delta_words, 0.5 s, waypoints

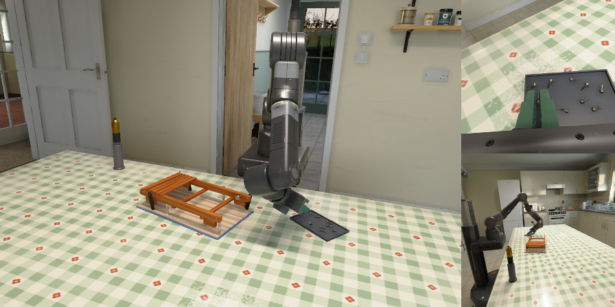R 234 465 900, 65 60 47, 58 1 -82, 6. Base. Camera 504, 1 31 95, 100 -3 0

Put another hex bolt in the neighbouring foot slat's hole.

R left 96 up 66 away 44 tipaway 7 cw 13 tipleft 28 close 6 B500500500
